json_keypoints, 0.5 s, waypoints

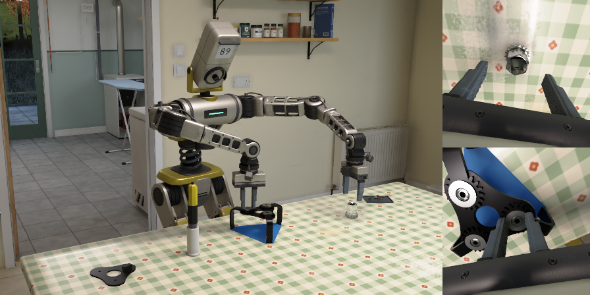R 417 -98 101, 0 0 -100, -50 -87 0, 26. L 565 312 95, 0 0 -100, 95 -33 0, 80. Base. Camera 1661 -1254 703, -75 62 -23, 64 77 0
{"right": {"points": [417.6, -98.3, 221.1, 428.6, -77.9, 101.1, 405.4, -118.0, 101.2]}, "left": {"points": [564.5, 312.5, 215.1, 612.0, 296.1, 95.2, 517.2, 328.8, 95.0]}, "base": [0.0, 0.0, 0.000]}

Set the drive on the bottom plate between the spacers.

{"left": {"points": [566.1, 311.0, 186.6, 600.5, 299.6, 66.5, 531.2, 323.5, 66.8]}}
